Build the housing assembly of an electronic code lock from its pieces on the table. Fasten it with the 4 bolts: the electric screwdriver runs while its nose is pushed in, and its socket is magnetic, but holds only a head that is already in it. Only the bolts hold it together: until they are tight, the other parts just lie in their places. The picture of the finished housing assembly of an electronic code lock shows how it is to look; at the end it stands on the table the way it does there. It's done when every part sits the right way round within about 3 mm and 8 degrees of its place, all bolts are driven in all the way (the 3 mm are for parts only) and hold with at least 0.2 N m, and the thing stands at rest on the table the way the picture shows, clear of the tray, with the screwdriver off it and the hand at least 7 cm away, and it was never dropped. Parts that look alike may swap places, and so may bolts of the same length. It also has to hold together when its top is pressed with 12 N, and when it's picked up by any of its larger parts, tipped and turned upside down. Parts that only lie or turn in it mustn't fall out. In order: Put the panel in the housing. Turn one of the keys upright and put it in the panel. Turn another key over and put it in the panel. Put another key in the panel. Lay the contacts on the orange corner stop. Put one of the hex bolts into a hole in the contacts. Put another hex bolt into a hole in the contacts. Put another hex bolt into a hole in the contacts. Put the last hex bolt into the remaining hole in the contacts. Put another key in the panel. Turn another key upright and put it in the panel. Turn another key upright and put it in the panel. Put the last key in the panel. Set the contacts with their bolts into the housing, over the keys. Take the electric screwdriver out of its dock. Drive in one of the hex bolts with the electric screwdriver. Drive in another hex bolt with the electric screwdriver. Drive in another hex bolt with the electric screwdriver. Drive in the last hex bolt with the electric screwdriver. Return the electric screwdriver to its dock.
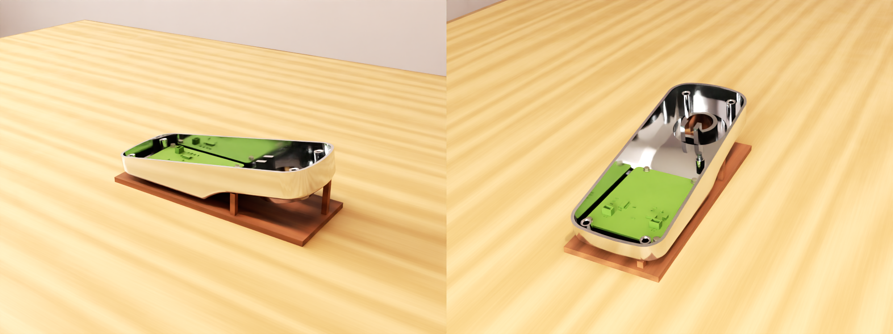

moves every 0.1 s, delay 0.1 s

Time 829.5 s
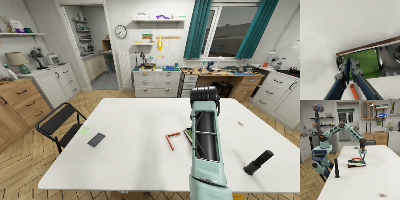C533 R587669391500600500517500402005e547552329 E501533

hold
hold
hold
hold
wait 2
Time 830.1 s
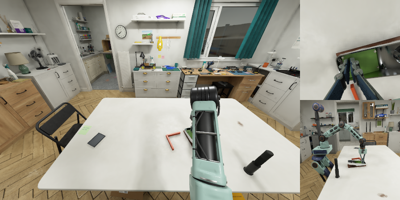C533 R587669391500600500517500402005e547552329 E501533

hold
hold
hold
hold
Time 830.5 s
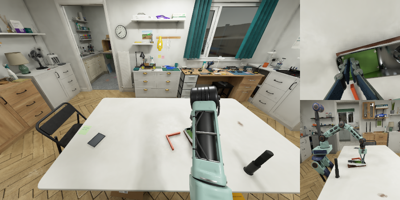C533 R587669391500600500517500402005e547552329 E501533

hold
hold
hold
hold
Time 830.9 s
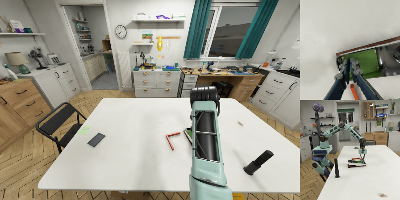C533 R587669391500600500517500402005e547552329 E501533

hold
hold
hold
hold
